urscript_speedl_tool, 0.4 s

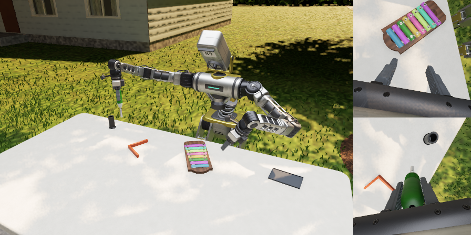R -375 580 1524, 1 100 0, -15 1 99, 36. L 240 674 1090, -36 85 38, 72 0 69, 62. Base. Camera 835, -1 43 90, 100 2 0

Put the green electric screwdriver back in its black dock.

speedl(in_tool([0.138, 0.159, -0.018, -0.01, 0.01, 0.76]), a=5) # right
rq_move(195) # right
speedl(in_tool([0.000, 0.000, 0.000, 0.00, 0.00, 0.00]), a=5) # left
rq_move(111) # left
set_base([0.000, 0.000, 0.000])
